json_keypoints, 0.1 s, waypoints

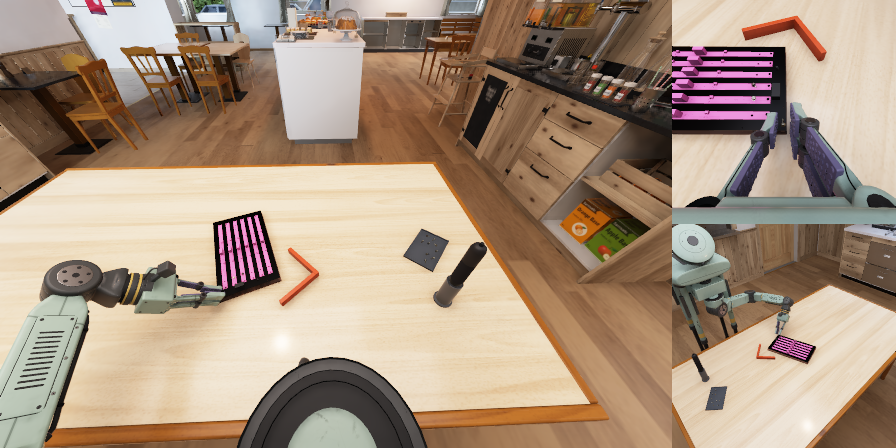R 525 299 42, 26 -68 -69, -93 -36 0, 15. Base. Head -2 45. Camera 237 -3 574, 71 -2 -71, -4 -100 0
{"arm": {"points": [493.9, 380.3, 125.0, 541.9, 305.6, 42.3, 509.1, 292.9, 42.3]}, "base": [0.0, 0.0, 0.000], "head": [-0.035, 0.787]}

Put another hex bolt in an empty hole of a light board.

{"arm": {"points": [482.9, 408.2, 80.5, 539.9, 310.4, 36.9, 507.2, 297.6, 36.8]}, "base": [0.0, 0.2, 0.000], "head": [-0.039, 0.787]}
